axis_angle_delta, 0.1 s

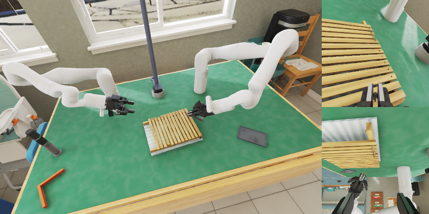R 277 -199 190, 1 87 -50, -100 1 0, 62. L 356 146 103, -44 -69 -58, -89 27 36, 6. Camera 908 -95 795, -69 8 -72, 21 97 -10

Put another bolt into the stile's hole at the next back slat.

right position: 0.0 0.0 0.0
left position: -2.7 -4.5 0.3; rotation: -0.88 -0.33 -0.34 12.8; gripper: 0.0
